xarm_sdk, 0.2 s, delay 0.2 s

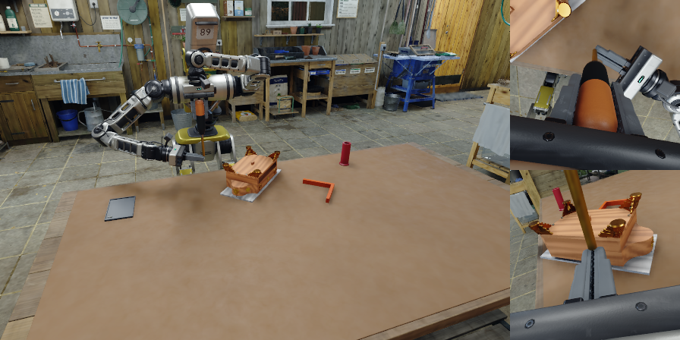R 408 -70 886, 26 95 -15, 97 -26 0, 2. L 411 -59 1065, 1 0 -100, 0 -100 0, 33. Base. Camera 1610 -195 1407, -86 25 -44, 29 96 0
right.set_servo_cartesian([407.8, -69.7, 886.4, 179.6, -81.4, 75.4])
right.set_gripper_position(14)
left.set_servo_cartesian([411.4, -59.2, 1064.9, -179.9, -0.5, 0.0])
left.set_gripper_position(256)
base.move(0.0, 0.0, 0.0)

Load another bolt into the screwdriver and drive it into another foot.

right.set_servo_cartesian([408.5, -69.4, 887.0, 179.5, -81.5, 75.5])
right.set_gripper_position(130)
left.set_servo_cartesian([411.2, -59.8, 1064.3, -180.1, -0.1, 0.0])
left.set_gripper_position(3)
base.move(0.1, 0.0, 0.0)
